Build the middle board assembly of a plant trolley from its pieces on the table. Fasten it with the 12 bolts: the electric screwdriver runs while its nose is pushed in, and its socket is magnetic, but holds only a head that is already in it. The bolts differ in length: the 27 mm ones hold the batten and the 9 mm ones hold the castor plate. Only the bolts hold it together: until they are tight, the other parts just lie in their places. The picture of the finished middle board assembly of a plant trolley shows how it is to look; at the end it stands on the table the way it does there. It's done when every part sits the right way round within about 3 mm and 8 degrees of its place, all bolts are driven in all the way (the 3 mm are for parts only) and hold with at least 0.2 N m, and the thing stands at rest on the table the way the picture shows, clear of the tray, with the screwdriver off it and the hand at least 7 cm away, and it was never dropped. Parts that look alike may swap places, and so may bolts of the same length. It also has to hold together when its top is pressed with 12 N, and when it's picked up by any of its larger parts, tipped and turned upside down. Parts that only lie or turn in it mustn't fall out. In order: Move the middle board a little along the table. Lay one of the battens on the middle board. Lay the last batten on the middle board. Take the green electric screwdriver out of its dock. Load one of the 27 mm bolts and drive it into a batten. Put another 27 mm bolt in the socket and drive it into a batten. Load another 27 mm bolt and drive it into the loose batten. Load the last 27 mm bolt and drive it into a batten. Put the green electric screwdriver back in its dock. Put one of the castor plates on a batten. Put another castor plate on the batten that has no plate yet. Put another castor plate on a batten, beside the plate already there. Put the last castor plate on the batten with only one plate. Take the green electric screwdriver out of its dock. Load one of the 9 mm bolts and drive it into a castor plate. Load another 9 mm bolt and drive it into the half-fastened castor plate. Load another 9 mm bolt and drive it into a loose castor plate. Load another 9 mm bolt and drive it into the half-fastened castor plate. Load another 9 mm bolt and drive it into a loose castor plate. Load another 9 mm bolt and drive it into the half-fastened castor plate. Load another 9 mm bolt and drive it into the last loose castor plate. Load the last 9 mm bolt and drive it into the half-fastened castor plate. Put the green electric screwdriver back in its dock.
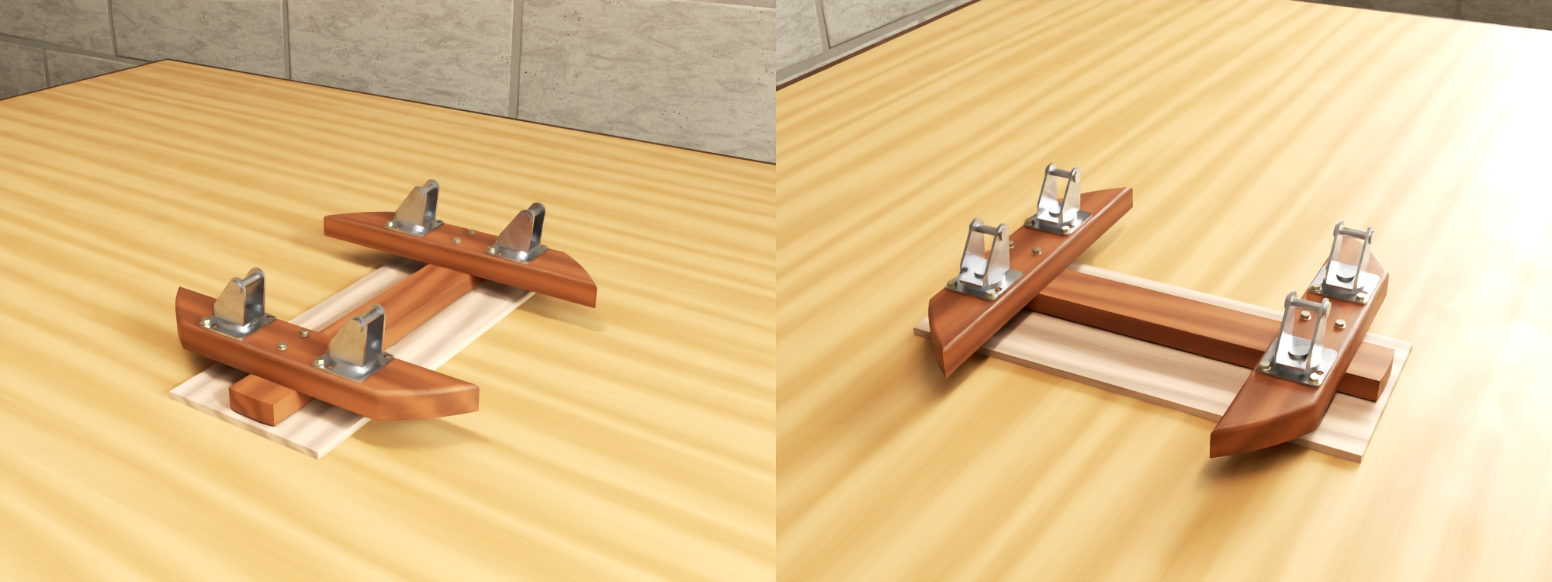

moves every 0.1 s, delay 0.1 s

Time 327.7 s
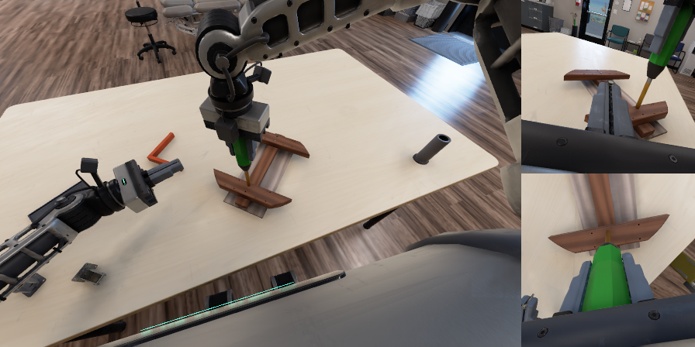C555 R490580317509599508593495464034e550500319 L453589320581500559559500419002e388571221 E485555

R484504487511500486500
R484504487510500487500
R488500491508500490500
R493495495504500495500
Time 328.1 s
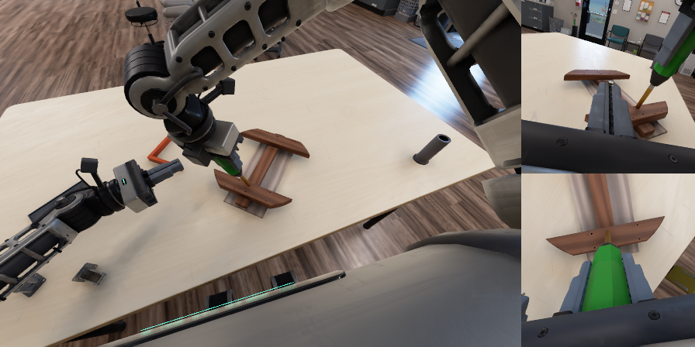C555 R483582312528593523591482462034e529498313 L453589320581500559559500419002e388571221 E485555

R498494498502500498500
hold
hold
hold
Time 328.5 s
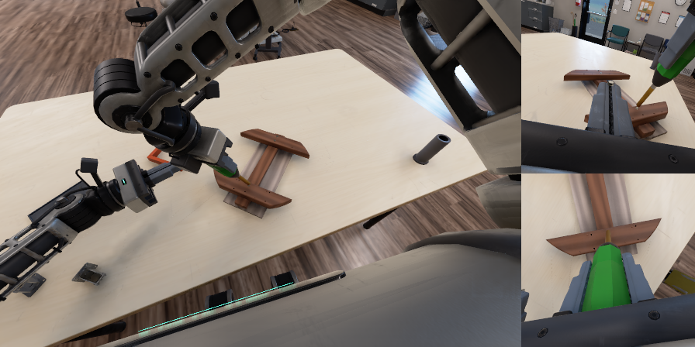C555 R482580311531591526590480461034e528498313 L453589320581500559559500419002e388571221 E485555

hold
hold
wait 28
R501496501499500501500
R503493502498500503500
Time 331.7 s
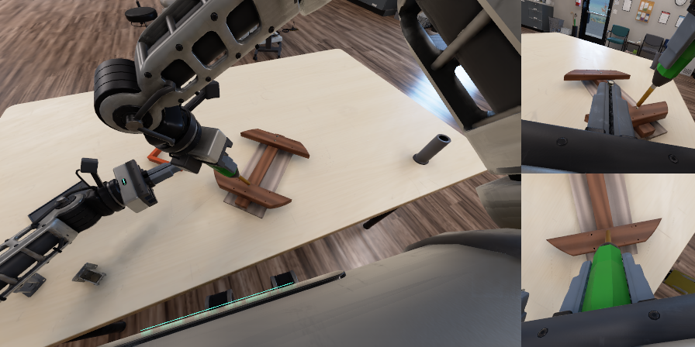C555 R482580311531592526590480461034e528498313 L453589320581500559559500419002e388571221 E485555

R505487505495500505500
R506482507493499508500
R501476509492497509500
R493470509491494509500
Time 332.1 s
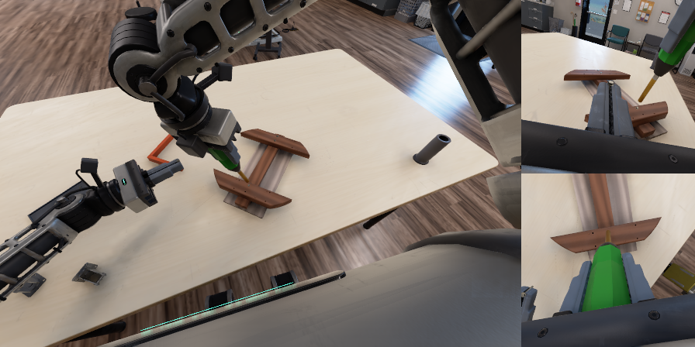C555 R484573314520597517593487465034e540495315 L453589320581500559559500419002e388571221 E485555

R481465508491490508500
R471462507492487508500
R465462505493485507500
R462463504494485506500
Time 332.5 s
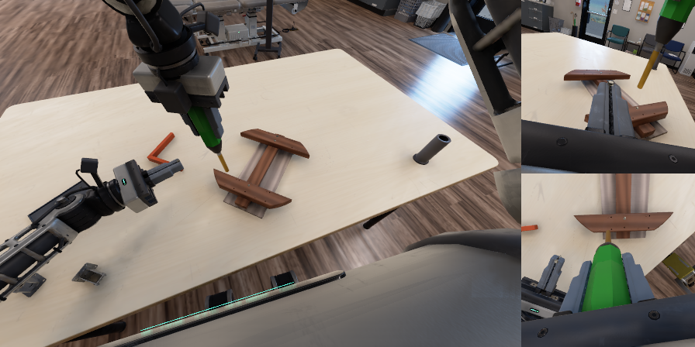C555 R475559317508599507598494481034e543495316 L453589320581500559559500419002e388571221 E485555

R461469502495487505500
R462477501496490504500
R467488501498493502500
R473497501499496501500
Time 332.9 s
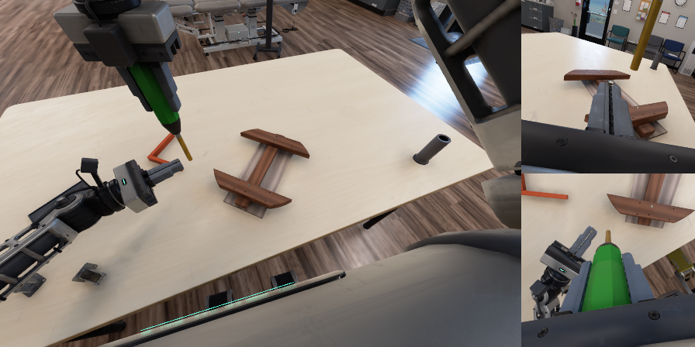C555 R459548318501600501600499498034e532495313 L453589320581500559559500419002e388571221 E485555

R481501500
R489502500
hold
hold
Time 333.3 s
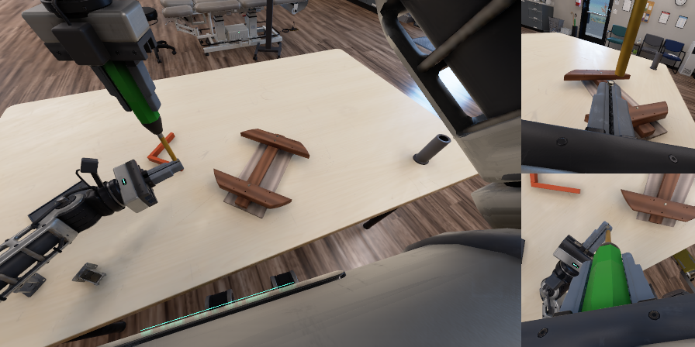C555 R452548318500600500600500501034e523497310 L453589320581500559559500419002e388571221 E485555

R500499500
hold
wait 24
R501500501
R501501502
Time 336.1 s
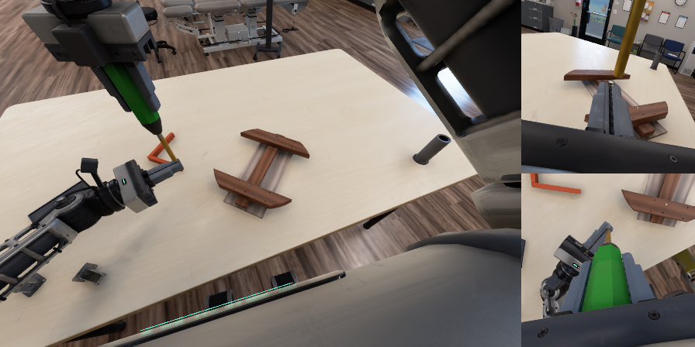C555 R451549318500600500600500501034e523497310 L453589320581500559559500419002e388571221 E485555

R501502503
R501503504
R501503503 L500499500
R501503502
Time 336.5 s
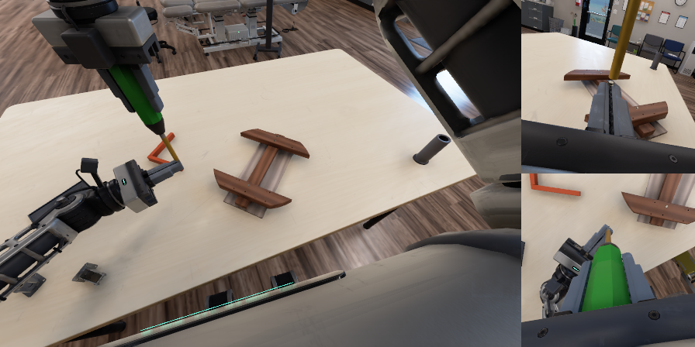C555 R452550320500600500600500501034e523498311 L453589320581500559559500419002e388571221 E485555

R501502500
R500501500
R500500500
R500500501
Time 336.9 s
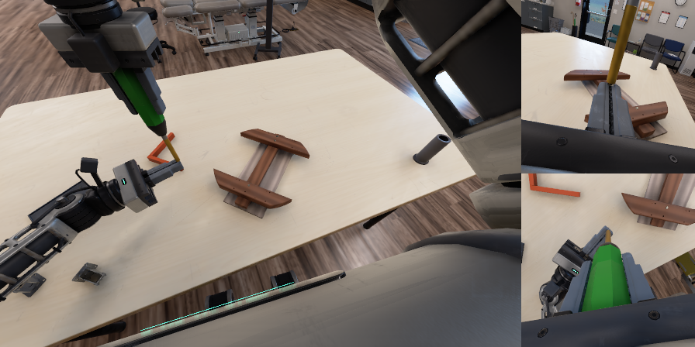C555 R452551320500600500600500501034e523499311 L453589320581500559559500419002e388571221 E485555

R500500500
R500500499
hold
R501500500500501500500
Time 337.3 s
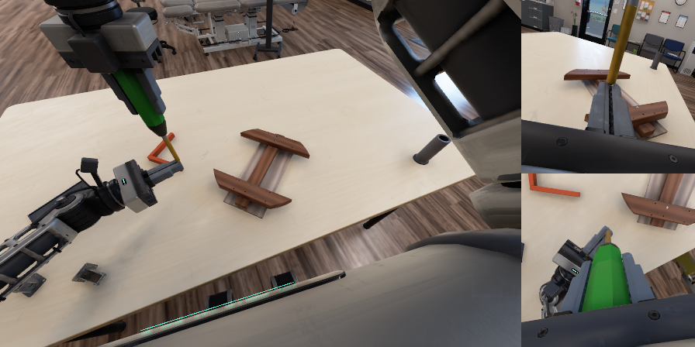C555 R452551320500600500600500501034e523499311 L453589320581500559559500419002e388571221 E485555

R501501500500509501500 L500499500501500500500
R501503500500518500500
R500503500500524500500
R500503500500523500500
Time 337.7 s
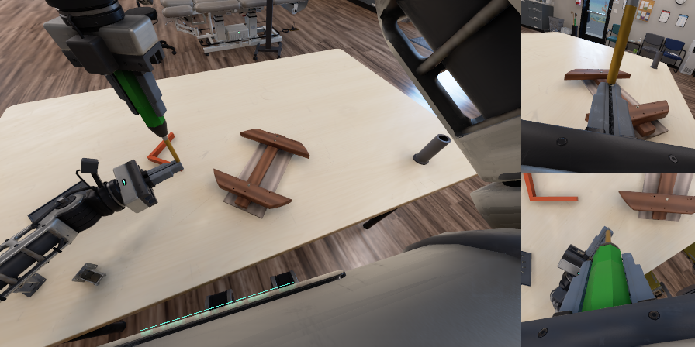C555 R452552320500600500598500478033e524498311 L453589320581501559559500419000e388571221 E485555

R500502500500501500500
R500502500500475500500
R500502499500461500500
R500502500500457500500
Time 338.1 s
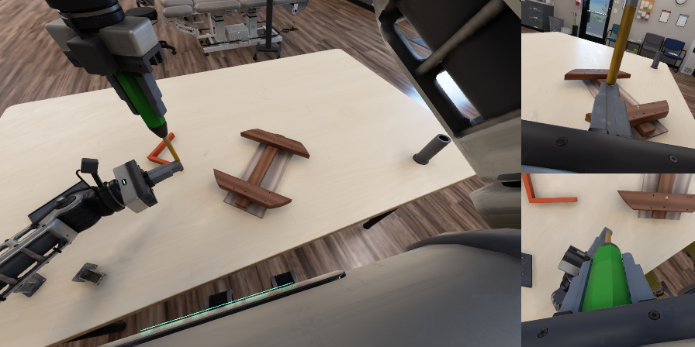C555 R452552320500600500600500493033e524499311 L453589320581501559559500419000e388571221 E485555

R500501500500457500500
R500501500500457500500
R500501499500457500500
R500501499500457500500
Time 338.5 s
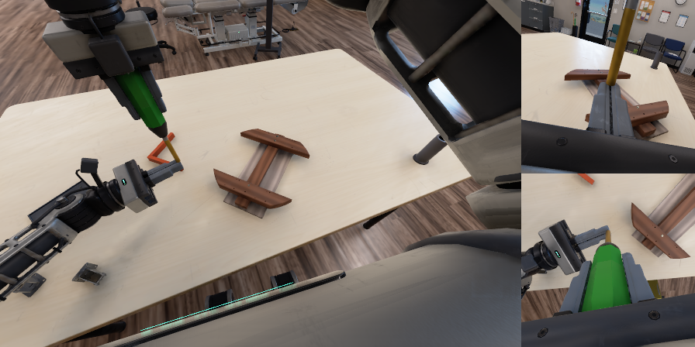C555 R452552320500600500585500553033e524501312 L453589320581500559559500419001e388571221 E485555

R500501500499457500500
R500501500499457500500
R500501499500457500500
R500501499500459500500
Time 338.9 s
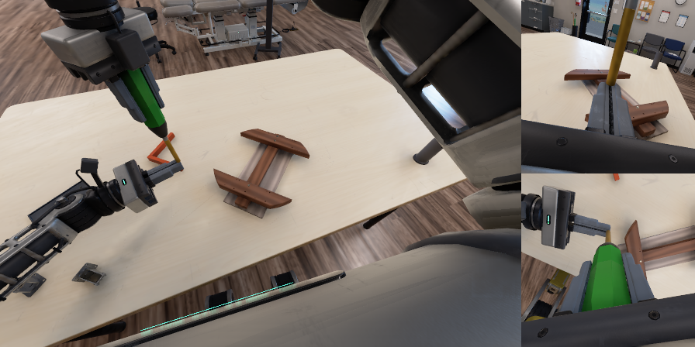C555 R452552320500600500530500595033e524504313 L453589320581500559559500419000e388571221 E485555

R500500500500473500500
R500498500499489500500
hold
hold
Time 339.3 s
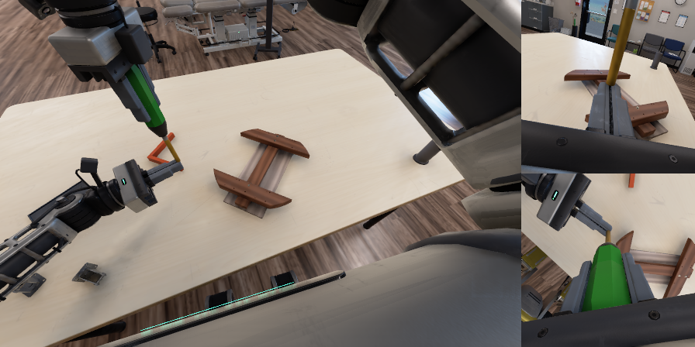C555 R452552320500600500506500600033e523505313 L453589320581500559559500419002e388571221 E485555

R500499499
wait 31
L500500500500500500514
L500500500500500500510
hold
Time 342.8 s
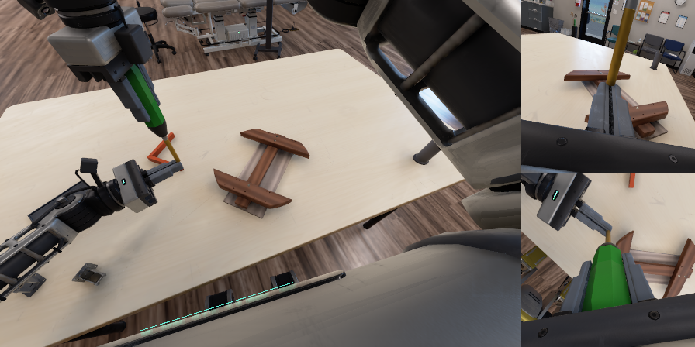C555 R452552320500600500506500600033e523505313 L453589320581500559559500419016e388571221 E485555

hold
R501499500
R505500500 L498500498
R511501499 L494500496
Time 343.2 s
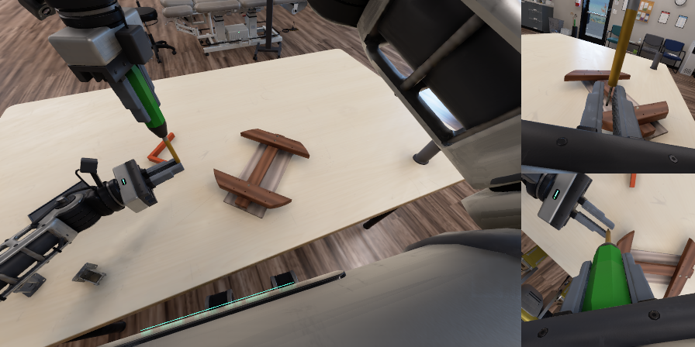C555 R453552320499600499506501600033e524505314 L452589320581500559559500419012e388571221 E485555

R522504497e522496508 L488497492498500502500
R532508495 L483493490496500506500
R541510494 L480487488493500511500
R547512494 L478481487489501515500
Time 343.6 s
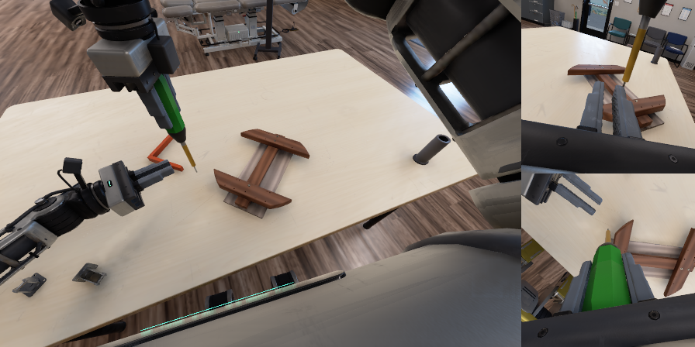C555 R463555318500600500506500600033e533504317 L447587317580507559559500419012e385566218 E485555

R549513494 L477476487486501519500
R547514494 L476472488484500522500
R539516494 L475470488483500523500
R530518495 L474470488482500524500
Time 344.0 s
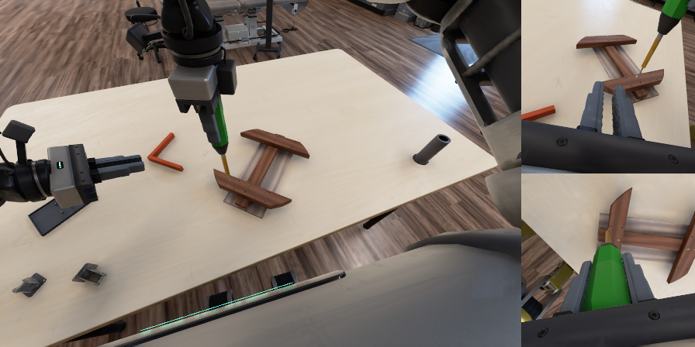C555 R485562316499600500506500600033e557508321 L436574310572547552558500419012e374538214 E485555

R518519497 L473470488482500525500
R509517499 L472469489482499525500
R503513500 L472469488482499524500
R501509501 L472468488482500524500
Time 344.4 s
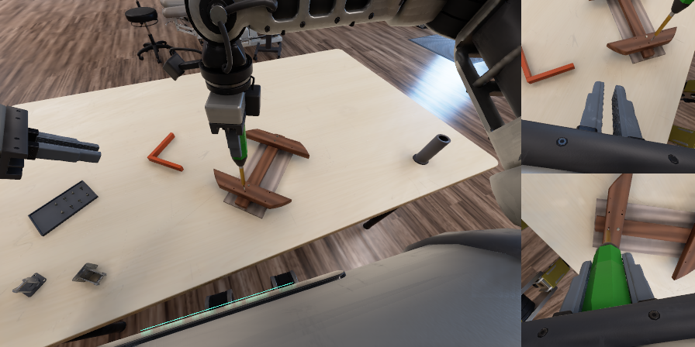C555 R490570315500600499506501600033e562512322 L423561305547581535559500419012e373533220 E485555

R500504500 L473466487482501524500
R500501500 L473466487482501524500
L475468488484500522500e506480538
L478471489486500519500e506472527
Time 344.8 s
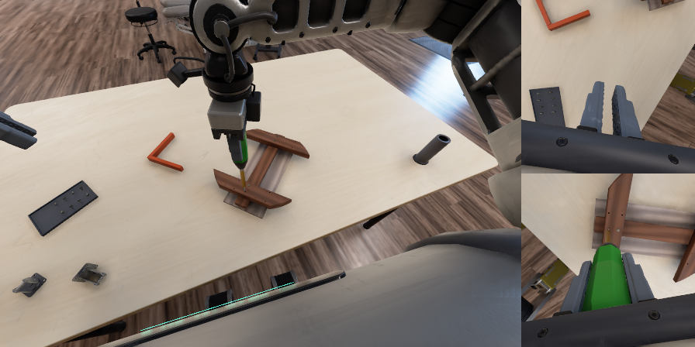C555 R490572315500600499506501600033e562512322 L413548300519597515559501420012e374530232 E485555

Re500498499 L485479492489501514500e505470515
L490487495492501510500e504473505
L494493497495501505500
hold
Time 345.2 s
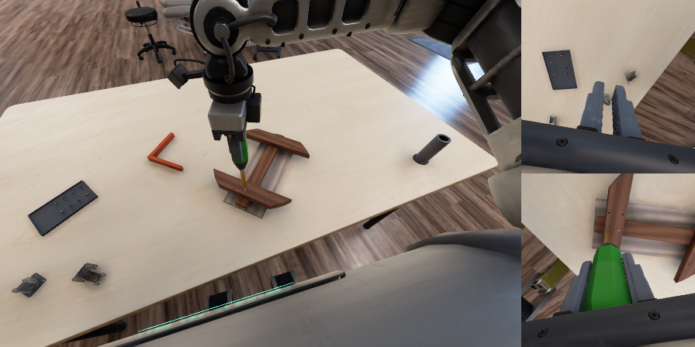C555 R490572315500600499506501600033e562512322 L406540297500600501559500419012e376518239 E485555

hold
hold
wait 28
R500500500
hold
